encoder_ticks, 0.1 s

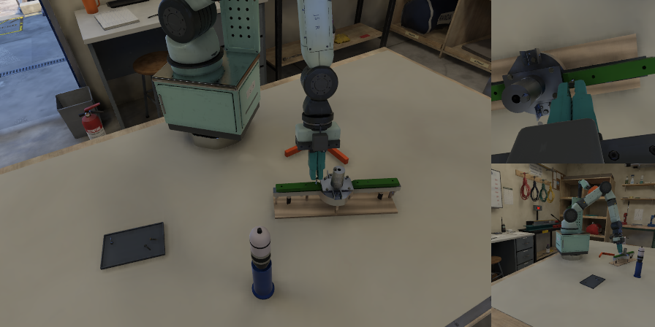R joints -80 46 -15 120 -36 5 88, 216 364 97, 28 10 -95, 33 -95 0, 6. Camera 799 422 670, -68 -28 -68, -32 94 -7
1139,2569,1878,3418,1635,2103,3047,6

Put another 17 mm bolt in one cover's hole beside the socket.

1136,2573,1874,3418,1636,2099,3048,0
